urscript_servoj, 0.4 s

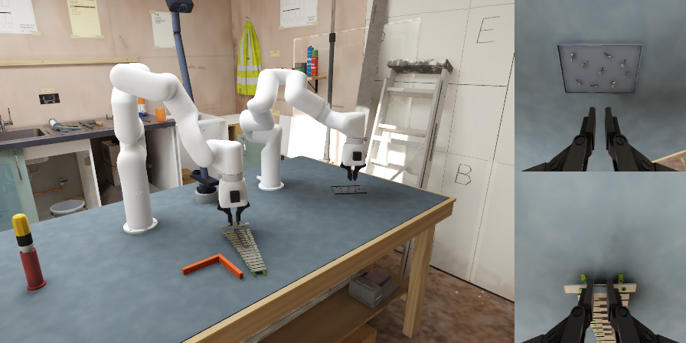R joints 66 1 -22 149 1 30 69, 327 -73 56, 0 0 -100, 43 90 0, 17. L joints 58 47 -95 140 56 61 69, 380 545 95, 0 0 -100, 58 82 0, 13. Camera 1304 -710 613, -75 58 -31, 61 79 -2
servoj([1.1487, 0.0144, -0.3815, 2.6024, 0.0136, 0.5265, 1.2037]) # right
rq_move(207) # right
servoj([1.0091, 0.8180, -1.6534, 2.4472, 0.9853, 1.0643, 1.2089]) # left
rq_move(218) # left

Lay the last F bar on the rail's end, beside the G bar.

servoj([1.1441, 0.0611, -0.3751, 2.6057, 0.0515, 0.4803, 1.1723]) # right
rq_move(230) # right
